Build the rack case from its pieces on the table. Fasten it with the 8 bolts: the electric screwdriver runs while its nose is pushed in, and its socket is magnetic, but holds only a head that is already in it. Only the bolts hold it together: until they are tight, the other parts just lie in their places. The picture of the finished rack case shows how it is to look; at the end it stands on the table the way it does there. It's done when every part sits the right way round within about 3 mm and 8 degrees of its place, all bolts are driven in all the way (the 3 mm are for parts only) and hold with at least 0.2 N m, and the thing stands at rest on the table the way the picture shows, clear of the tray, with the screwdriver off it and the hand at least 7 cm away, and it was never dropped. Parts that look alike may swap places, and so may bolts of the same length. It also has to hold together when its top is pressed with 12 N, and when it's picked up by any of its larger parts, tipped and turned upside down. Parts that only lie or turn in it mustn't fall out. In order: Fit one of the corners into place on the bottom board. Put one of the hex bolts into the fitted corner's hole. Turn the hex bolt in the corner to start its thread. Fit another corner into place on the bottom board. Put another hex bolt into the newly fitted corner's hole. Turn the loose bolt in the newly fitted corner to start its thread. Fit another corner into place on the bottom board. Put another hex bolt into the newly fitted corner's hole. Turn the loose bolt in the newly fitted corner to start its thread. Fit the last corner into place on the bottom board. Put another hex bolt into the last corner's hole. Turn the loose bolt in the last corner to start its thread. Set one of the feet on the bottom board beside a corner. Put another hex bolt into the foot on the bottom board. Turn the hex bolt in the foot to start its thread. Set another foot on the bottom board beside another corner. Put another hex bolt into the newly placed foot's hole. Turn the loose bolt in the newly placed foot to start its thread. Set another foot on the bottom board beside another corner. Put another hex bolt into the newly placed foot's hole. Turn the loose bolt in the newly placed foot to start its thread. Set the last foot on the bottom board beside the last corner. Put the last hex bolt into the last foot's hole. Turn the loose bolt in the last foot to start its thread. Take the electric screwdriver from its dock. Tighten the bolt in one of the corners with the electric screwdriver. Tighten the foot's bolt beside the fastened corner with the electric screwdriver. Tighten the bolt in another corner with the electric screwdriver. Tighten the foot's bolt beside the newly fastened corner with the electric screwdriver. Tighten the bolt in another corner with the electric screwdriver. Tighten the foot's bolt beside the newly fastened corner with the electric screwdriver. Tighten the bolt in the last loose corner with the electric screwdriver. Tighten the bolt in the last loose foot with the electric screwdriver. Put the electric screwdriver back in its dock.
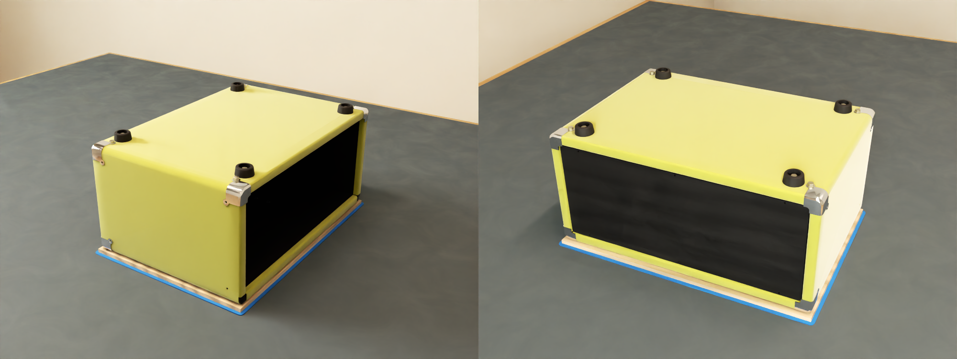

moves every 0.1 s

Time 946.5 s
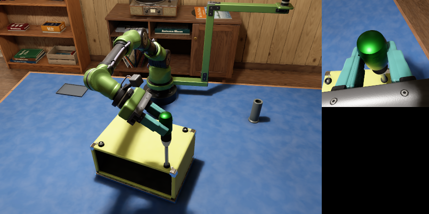C538 R505630391582552474470500405037e477604481

hold
R501510500
hold
R500510500
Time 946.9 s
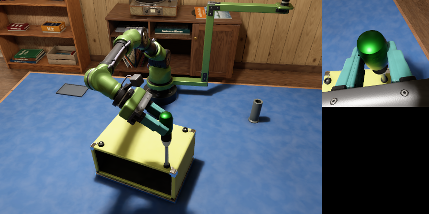C538 R505630391582552474470499405037e477603481

hold
R499510499
hold
R500510499
